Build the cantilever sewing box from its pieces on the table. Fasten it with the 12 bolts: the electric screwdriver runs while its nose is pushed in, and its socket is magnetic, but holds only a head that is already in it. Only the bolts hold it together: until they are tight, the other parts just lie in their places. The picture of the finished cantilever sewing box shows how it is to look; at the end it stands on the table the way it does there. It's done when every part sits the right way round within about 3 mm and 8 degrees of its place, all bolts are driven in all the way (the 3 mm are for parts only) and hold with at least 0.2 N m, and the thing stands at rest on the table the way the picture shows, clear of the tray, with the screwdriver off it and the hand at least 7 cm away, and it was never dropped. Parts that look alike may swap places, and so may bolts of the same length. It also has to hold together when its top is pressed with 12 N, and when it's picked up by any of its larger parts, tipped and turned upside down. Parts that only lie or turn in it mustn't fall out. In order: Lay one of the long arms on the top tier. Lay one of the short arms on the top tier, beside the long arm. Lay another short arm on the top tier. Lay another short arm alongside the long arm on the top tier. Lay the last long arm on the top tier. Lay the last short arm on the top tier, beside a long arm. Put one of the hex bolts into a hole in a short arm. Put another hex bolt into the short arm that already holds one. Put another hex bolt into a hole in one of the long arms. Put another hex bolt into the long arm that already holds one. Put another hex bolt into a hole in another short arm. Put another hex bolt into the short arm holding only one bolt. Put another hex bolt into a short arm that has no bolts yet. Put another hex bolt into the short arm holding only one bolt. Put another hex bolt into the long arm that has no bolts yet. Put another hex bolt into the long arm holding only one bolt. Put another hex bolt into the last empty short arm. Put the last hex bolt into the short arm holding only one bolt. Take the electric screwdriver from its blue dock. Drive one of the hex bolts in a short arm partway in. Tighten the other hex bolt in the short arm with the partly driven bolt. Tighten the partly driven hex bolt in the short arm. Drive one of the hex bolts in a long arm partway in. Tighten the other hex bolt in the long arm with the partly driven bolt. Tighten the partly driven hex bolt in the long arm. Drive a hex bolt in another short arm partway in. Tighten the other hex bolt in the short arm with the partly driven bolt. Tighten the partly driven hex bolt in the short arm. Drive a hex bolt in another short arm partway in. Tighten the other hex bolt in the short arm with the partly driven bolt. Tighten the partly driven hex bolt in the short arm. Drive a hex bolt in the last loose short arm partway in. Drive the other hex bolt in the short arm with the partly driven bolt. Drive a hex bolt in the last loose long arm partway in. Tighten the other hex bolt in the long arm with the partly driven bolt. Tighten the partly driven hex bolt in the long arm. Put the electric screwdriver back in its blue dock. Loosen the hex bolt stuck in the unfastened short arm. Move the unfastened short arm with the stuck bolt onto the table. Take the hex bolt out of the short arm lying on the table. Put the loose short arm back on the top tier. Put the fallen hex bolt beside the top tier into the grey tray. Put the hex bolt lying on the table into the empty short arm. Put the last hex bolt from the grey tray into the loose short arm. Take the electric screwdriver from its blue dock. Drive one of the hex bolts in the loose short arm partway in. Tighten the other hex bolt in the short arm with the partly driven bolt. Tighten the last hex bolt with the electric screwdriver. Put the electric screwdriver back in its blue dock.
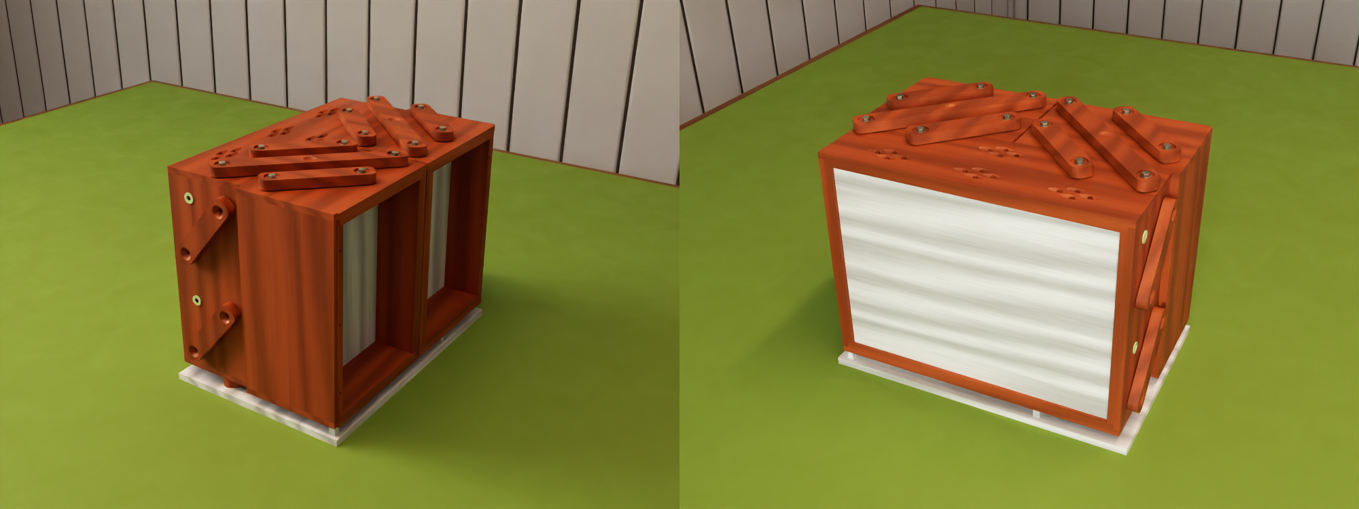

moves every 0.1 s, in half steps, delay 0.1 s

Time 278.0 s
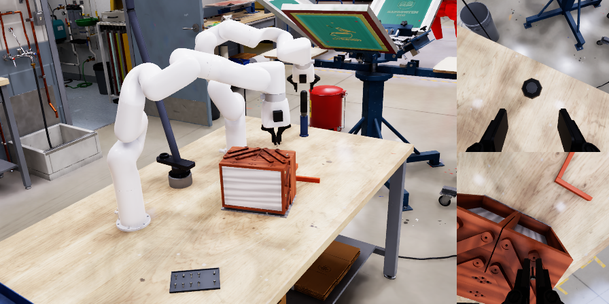C523 R532668665501600505599499511006e429595633 L578663814508587549598501482063e468591771

R500490498520500502500
R500496498
hold
hold
